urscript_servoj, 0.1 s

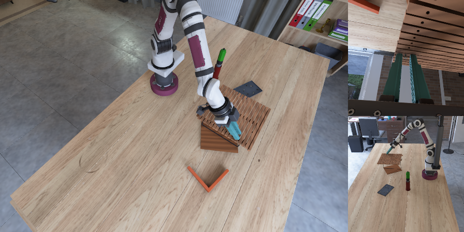R joints 30 25 110 57 30 -100, 478 -162 188, 63 9 -77, -14 99 1, 13. Camera 410 -489 725, -28 41 -87, 82 57 0
servoj([0.5184, 0.4287, 1.9242, 0.9934, 0.5226, -1.7483])
rq_move(213)

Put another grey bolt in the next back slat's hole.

servoj([0.5034, 0.3736, 1.9188, 0.8766, 0.5754, -1.6831])
